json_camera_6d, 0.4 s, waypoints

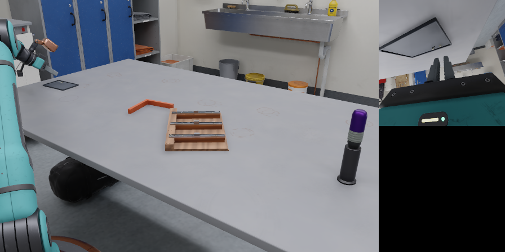R -664 -262 1756, 56 37 74, -69 -29 66, 11. Base. Camera 526, -1 -91 -41
{"arm": {"position": [-0.664, -0.262, 1.756], "rotation": [-0.459, 0.883, -0.099, -0.692, -0.286, 0.663], "gripper": 0.011}, "base": [0.000, 0.000, 0.000]}

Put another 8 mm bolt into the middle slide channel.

{"arm": {"position": [-0.654, -0.230, 1.781], "rotation": [-0.444, 0.891, -0.098, -0.707, -0.282, 0.649], "gripper": 0.011}, "base": [0.000, 0.000, 0.000]}
